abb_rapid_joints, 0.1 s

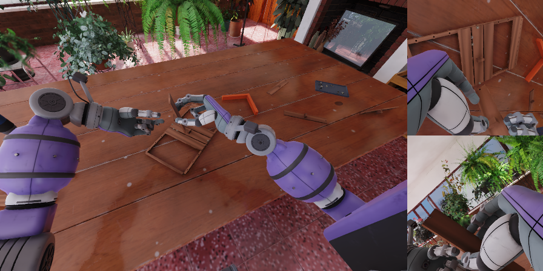R joints 27 36 -10 122 73 -17 36, 499 -98 186, 30 94 -16, 92 -25 30, 26, tips 15 28 124, 24 69 125, 6 69 125, -10 42 58. L joints 71 13 -22 82 81 -92 96, 530 -39 163, -35 -94 3, -30 14 94, 11, tips 15 -28 125, 15 -65 125, 6 -43 74, -10 -40 66. Torso joints 366. Base. Head -23 50. Camera 176 -30 481, 59 -25 -77, -39 -92 0
T_ROB_R: MoveAbsJ [26.8,35.6,-9.8,122.5,72.6,-17.4,35.7], vmax, fine, tool0;
T_ROB_R: g_MoveTo 26.5;
T_ROB_R: Set_thumb [15.4,27.8,123.9];
T_ROB_R: Set_index [23.7,69.5,125.0];
T_ROB_R: Set_middle [6.3,69.0,124.7];
T_ROB_R: Set_ring [-9.9,42.1,57.5];
T_ROB_L: MoveAbsJ [71.3,12.9,-22.3,82.1,80.7,-92.0,95.9], vmax, fine, tool0;
T_ROB_L: g_MoveTo 11.0;
T_ROB_L: Set_thumb [15.1,-28.3,124.6];
T_ROB_L: Set_index [15.1,-65.2,125.2];
T_ROB_L: Set_middle [6.0,-43.3,74.1];
T_ROB_L: Set_ring [-9.8,-40.0,65.9];
Set_torso [366.0];
Set_base [0.0,0.0,0.0];
Set_head [-23.1,50.0];

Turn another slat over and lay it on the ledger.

T_ROB_R: MoveAbsJ [27.0,35.5,-9.8,122.5,72.5,-17.6,35.8], vmax, fine, tool0;
T_ROB_R: g_MoveTo 12.0;
T_ROB_R: Set_thumb [15.9,34.7,122.2];
T_ROB_R: Set_index [23.4,66.9,124.5];
T_ROB_R: Set_middle [6.1,65.1,123.1];
T_ROB_R: Set_ring [-9.9,41.3,57.6];
T_ROB_L: MoveAbsJ [68.8,13.2,-22.0,84.8,82.8,-90.1,101.0], vmax, fine, tool0;
T_ROB_L: Set_thumb [15.2,-28.3,124.5];
T_ROB_L: Set_index [15.1,-65.3,125.2];
T_ROB_L: Set_middle [5.7,-43.5,73.7];
T_ROB_L: Set_ring [-9.9,-40.0,65.0];
Set_base [0.0,0.1,0.0];
